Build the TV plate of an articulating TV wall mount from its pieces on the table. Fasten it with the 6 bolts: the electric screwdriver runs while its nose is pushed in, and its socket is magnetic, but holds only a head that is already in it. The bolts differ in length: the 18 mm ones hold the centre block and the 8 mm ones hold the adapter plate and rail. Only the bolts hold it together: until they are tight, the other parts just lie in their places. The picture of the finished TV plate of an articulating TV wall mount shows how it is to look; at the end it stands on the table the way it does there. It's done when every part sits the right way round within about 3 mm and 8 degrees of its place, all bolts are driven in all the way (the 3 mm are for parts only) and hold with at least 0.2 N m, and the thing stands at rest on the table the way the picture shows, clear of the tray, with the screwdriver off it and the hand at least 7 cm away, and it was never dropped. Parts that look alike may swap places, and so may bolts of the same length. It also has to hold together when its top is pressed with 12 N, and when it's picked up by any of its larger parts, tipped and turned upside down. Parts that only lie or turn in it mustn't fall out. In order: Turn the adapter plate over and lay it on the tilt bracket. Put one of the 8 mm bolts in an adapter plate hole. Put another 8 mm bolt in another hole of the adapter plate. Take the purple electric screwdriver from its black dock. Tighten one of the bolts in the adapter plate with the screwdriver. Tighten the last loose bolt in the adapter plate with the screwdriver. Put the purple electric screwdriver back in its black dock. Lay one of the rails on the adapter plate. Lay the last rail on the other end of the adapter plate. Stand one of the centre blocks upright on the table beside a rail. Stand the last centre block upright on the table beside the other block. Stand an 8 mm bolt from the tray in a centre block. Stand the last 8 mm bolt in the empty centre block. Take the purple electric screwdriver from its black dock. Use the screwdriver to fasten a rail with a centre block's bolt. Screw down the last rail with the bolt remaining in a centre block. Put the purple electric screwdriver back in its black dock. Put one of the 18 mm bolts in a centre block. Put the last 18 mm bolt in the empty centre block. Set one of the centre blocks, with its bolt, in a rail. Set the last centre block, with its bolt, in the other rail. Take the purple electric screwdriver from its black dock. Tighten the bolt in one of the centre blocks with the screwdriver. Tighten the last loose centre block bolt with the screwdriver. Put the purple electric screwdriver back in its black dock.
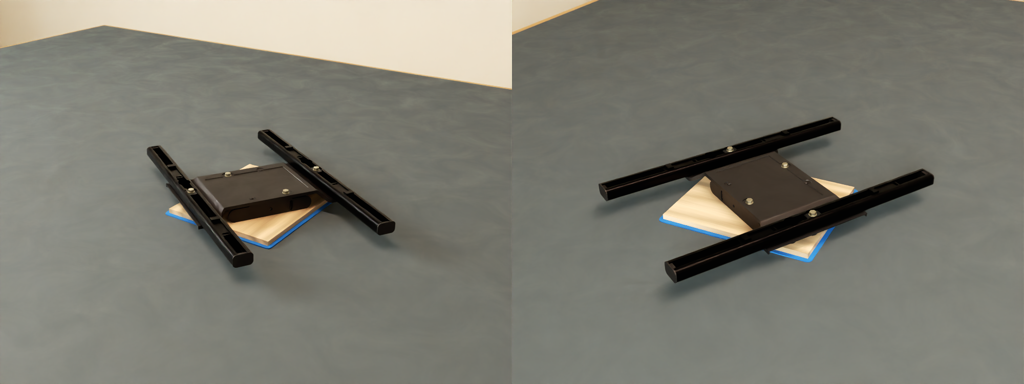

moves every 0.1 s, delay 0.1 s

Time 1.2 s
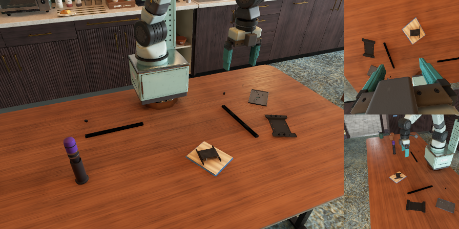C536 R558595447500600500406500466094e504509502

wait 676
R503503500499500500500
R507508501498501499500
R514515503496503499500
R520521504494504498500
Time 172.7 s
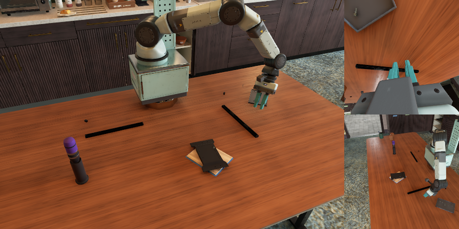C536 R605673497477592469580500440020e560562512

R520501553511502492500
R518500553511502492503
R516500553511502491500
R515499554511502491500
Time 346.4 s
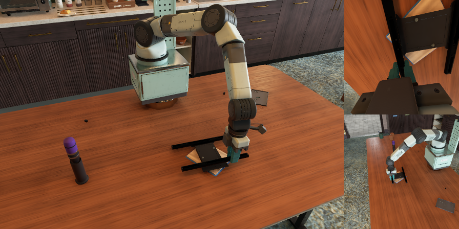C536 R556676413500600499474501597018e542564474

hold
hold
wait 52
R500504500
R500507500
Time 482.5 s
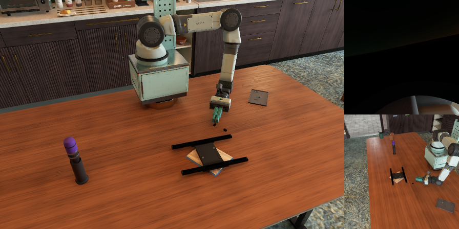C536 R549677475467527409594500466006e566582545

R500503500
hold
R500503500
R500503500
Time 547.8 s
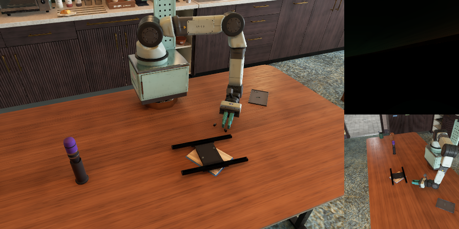C536 R560677465467527409594499466014e567583532

R488472479505505498500
R484470471507506497500
R481468466509507496500
R481468466509508496500
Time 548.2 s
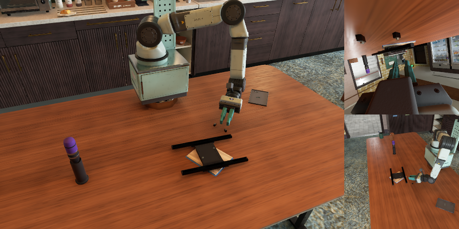C536 R554665456462535414591499459018e564569525

R479470465509509495505
R476474464509509495500
R474478464509508495503
R471480462509509494500
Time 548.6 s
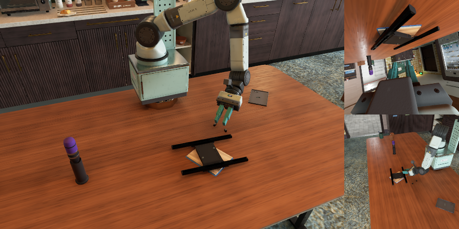C536 R545654441455548425586499448026e555551511

R468484464510509494503
R464486466510509493500
R462489467509509493503
R462493468508509492500
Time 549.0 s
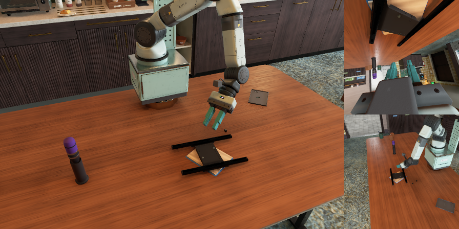C536 R532647426451562439578500438032e542539496

R460496469508509492503
R457498471508509492500
R456500475508509492500
R455500477508509492500
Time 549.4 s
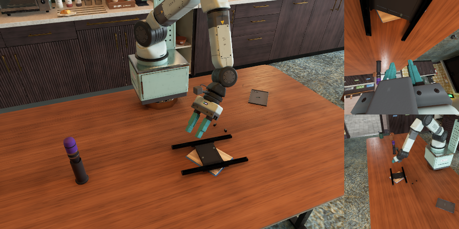C536 R515646414452574453570499428035e528533483

R453500477507509491505
R454499479507509491500
R452497480507509491503
R451495483506508491500
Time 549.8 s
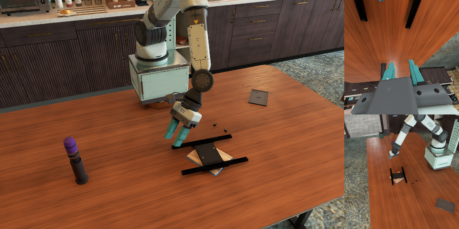C536 R495645405456584467559500419043e511531472

R452493485505508491500
R451492486505508491500
R451491488506508491505
R453491491505508491500
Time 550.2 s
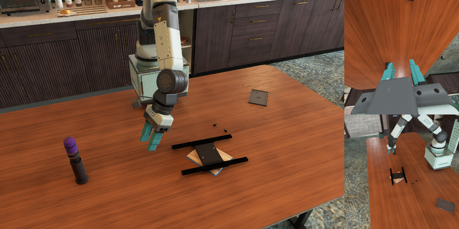C536 R475642398464591479550499413048e490529465

R452489493504508491503
R452487495504508491500
R451486497504508491500
R451487498504508491500
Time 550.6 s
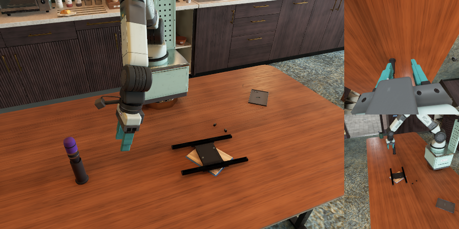C536 R455637395475596489539500408051e470528464

R453489500503508491505
R452489502503508491500
R453488504503507491500
R452488506502507491500
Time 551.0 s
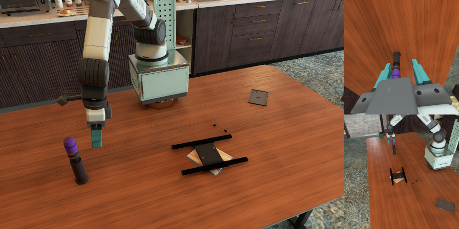C536 R435633396486599496528500404056e453530466

R456489506502507491504
R462490506502506492500
R471493504502505495500
R482500502501503497500
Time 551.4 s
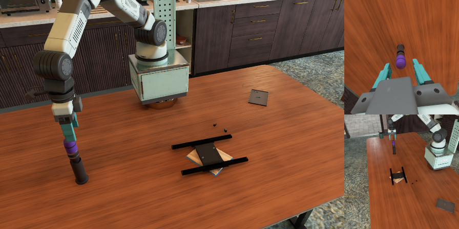C536 R418628398498600499519500402060e439533469

R491504501
hold
hold
hold
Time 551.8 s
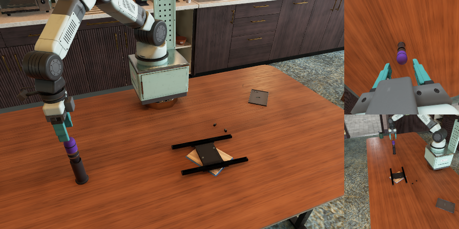C536 R414629399500600500518500402060e436536469

hold
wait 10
R500504499
R500511499
R500518500
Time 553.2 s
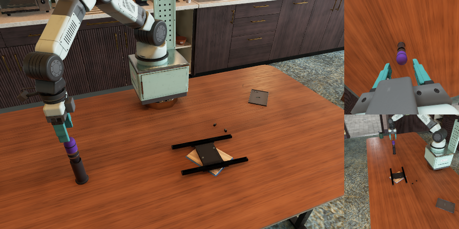C536 R414630398500600500518500402060e436536469

R500522500500500500503
R500526500
R500528499500500500495
R500529500
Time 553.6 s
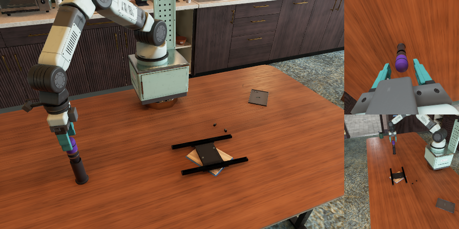C536 R414639398500600500518500402063e435540466

R500529500500500500493
R499525500
R500518500
R500510500
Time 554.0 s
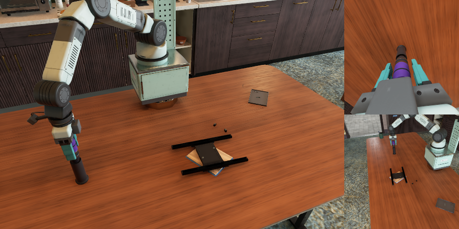C536 R414650398500600500518500402054e433546463

R500505500
hold
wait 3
R500499500500500500460
R500499500500500500460
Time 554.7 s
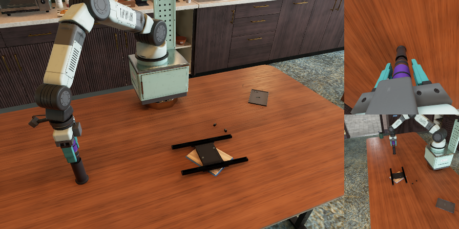C536 R414652398500600500518500402054e433547462

R500500500500500500460
hold
R500500500500500500460
hold
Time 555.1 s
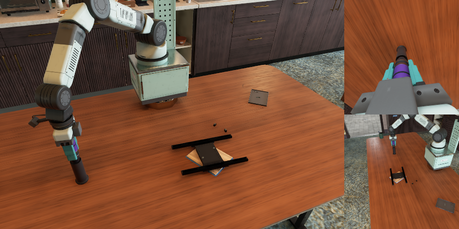C536 R414652398500600500518500402037e433547462

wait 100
R500498499
R500491499
R500480499
R500467500
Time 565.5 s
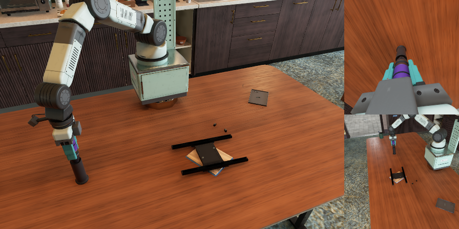C536 R414650398500600500518500402037e433547463

R500459500
R499455500
R500455501500501500500
R505457502
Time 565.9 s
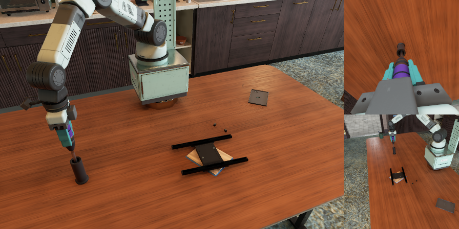C536 R414634398500600500517500402037e435539467

R515462503500502500500
R531479507500505500500
R545493511500508500500
R552501516500510500500
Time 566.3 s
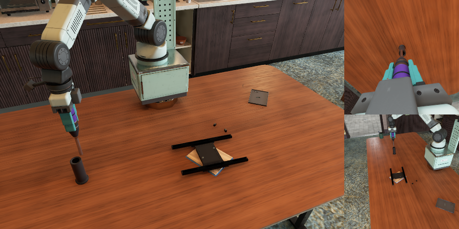C536 R423622400500600500512500401037e440530472

R551502518500510500500
R552504519500509499500
R549505518500509499500
R551504519500509500500
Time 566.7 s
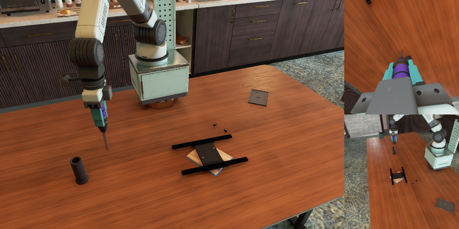C536 R444623408500600499499499400037e451522476

R551503519500509500500
R551504520500509500500
R552505522500509500500
R550504523500509500500
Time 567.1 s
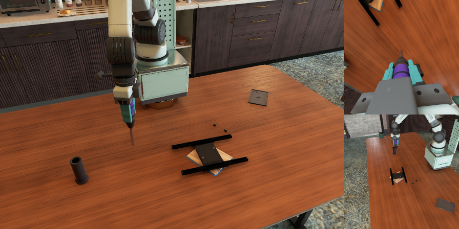C536 R465626416500600499485499401037e462516479

R550504524500510499500
R547504524500509499500
R547505526501509500500
R548504528501509500500
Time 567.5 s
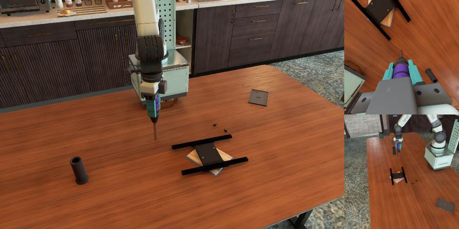C536 R485628426500600499472499404037e472513483

R548504530500510500500
R546504531500510500500
R546506533500510500500
R544506533500510499500
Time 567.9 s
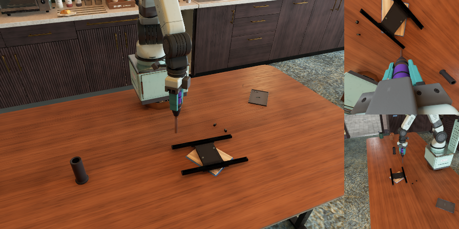C536 R505630438499600499459499409037e482510487

R542506534500510499500
R543505535501511500500
R543504534501511500500
R545505535500512500500
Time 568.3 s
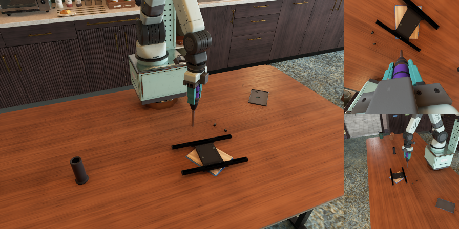C536 R523633453500600499446499416037e492509492

R543506536500512500500
R542506537500513500500
R538506535500513499500
R532507530500511499500
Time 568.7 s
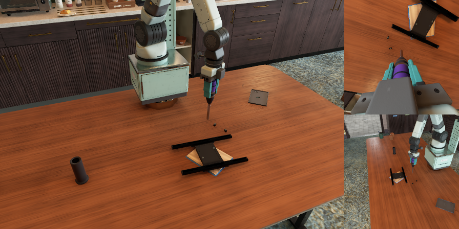C536 R540636467499600499432499427037e503510497

R525508524501509500500
R516509514500506500500
R507509506500503500500
R502506502
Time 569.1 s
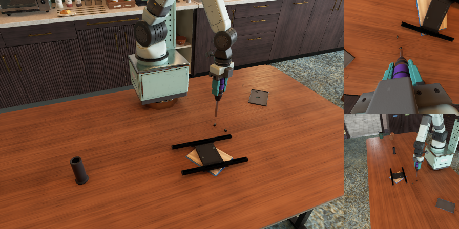C536 R549639476500600499424499435037e511512500

hold
hold
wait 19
R500502500
R500507500
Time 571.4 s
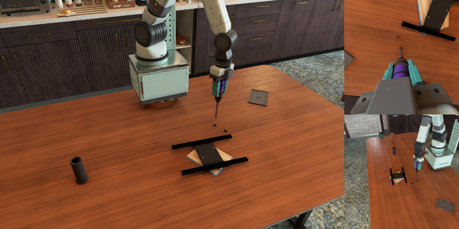C536 R550641476500600499424499436037e513513500

R500512501
R499514501
R499514501
R499513501
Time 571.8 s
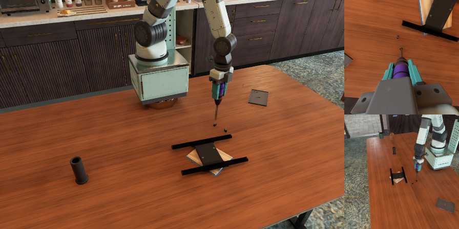C536 R550645476500600499424499435037e516515498

R500509501
R500503500
hold
hold
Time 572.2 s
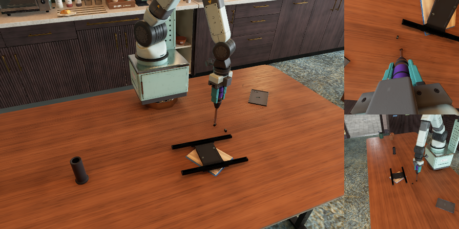C536 R549649477500600499424499436037e519518496

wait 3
R500501501
R501502501
R501503501
R501503500
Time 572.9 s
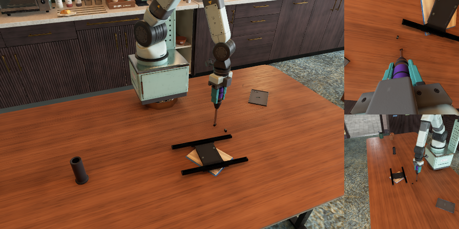C536 R550650477500600499424499436037e519518496

R500504500
R500505500
R500506500
R500498500
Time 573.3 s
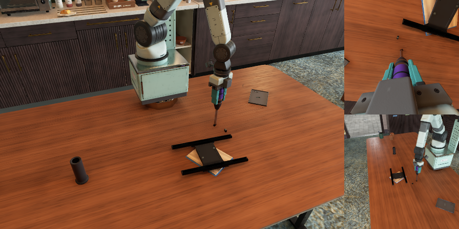C536 R550651477500600499424499436037e520519496

hold
hold
hold
hold
